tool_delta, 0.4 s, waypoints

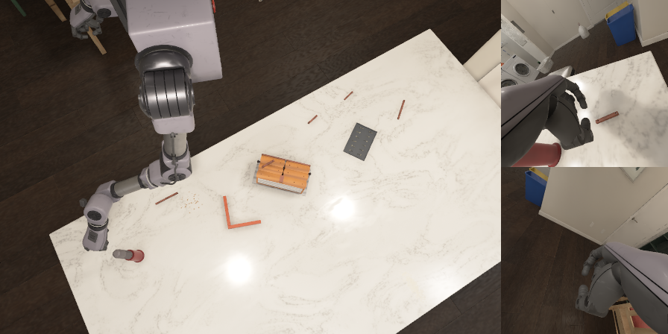R -613 1092 854, 0 100 1, -98 1 -17, 8, tips 15 30 108, 22 63 109, 5 44 74, -11 40 66, -27 38 60. L -569 1302 108, 0 100 0, 47 0 88, 8, tips 15 -30 108, 22 -63 110, 5 -43 74, -11 -40 66, -27 -38 59. Base. Camera 1358, 0 96 29, 100 0 0

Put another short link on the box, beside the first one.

R500500500500500500499t500500500i500500500m500500500r500500500l500500500 L516502560500500498501t500499500i500500500m500500500r500500500l500500500
